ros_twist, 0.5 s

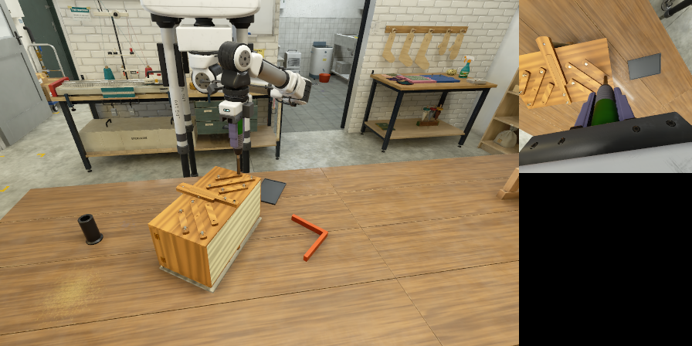R 645 79 1053, 0 0 -100, -86 50 0, 31. Base. Camera 1335 30 1380, -83 14 -54, 15 99 2

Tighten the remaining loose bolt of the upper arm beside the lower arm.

twist: {linear: {x: 0.011, y: -0.073, z: 0.032}, angular: {x: 0.00, y: 0.00, z: 0.00}}
gripper: {position: 0.000}
cmd_vel: {linear: {x: 0.000, y: 0.000}, angular: {z: 0.000}}
